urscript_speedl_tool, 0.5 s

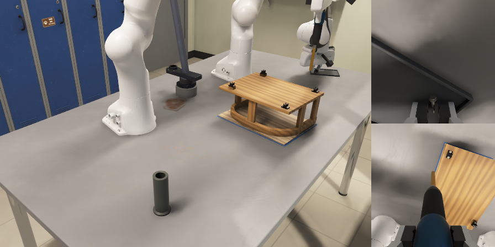R 476 230 1215, 2 100 -2, -50 0 -86, 34. L 705 604 1729, 0 100 0, -94 0 -34, 10. Camera 620, 0 47 88, 100 0 0

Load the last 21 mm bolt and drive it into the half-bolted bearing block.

speedl(in_tool([0.000, 0.000, 0.000, 0.00, 0.00, 0.00]), a=5) # right
rq_move(254) # right
speedl(in_tool([0.000, 0.000, -0.010, 0.00, 0.00, 0.00]), a=5) # left
rq_move(255) # left
